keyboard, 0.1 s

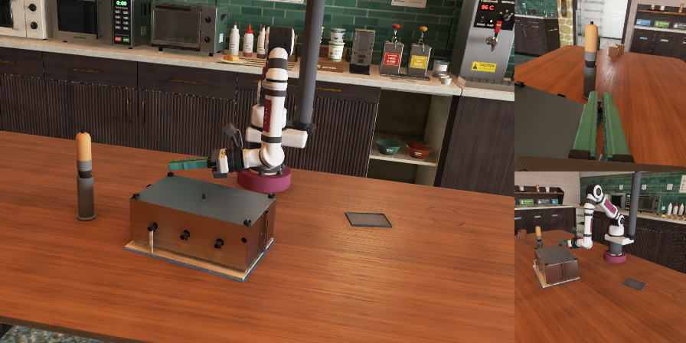R -176 449 1210, -99 17 -1, -1 1 100, 6. Camera 1355, 3 35 94, 100 -8 0

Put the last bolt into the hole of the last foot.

> d1 f1 x6
